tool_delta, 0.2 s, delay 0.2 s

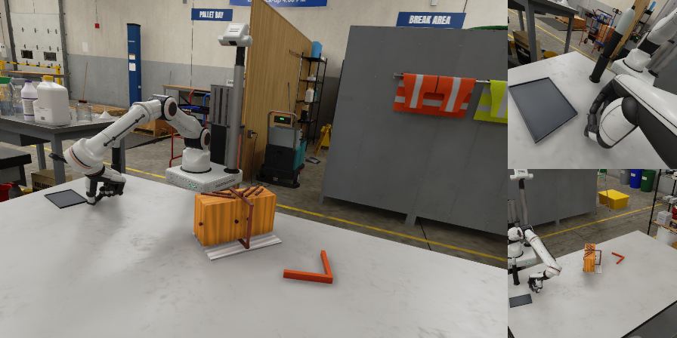R -549 500 1014, -23 97 12, 16 -9 98, 0, tips 25 55 154, 27 77 157, 9 62 103, -14 57 91, -30 56 83. Base. Camera 503, 3 30 95, 100 -10 0

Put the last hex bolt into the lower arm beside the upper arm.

R502501492500500500500t500501499i500500499m500500498r500501499l500500499 B500500500
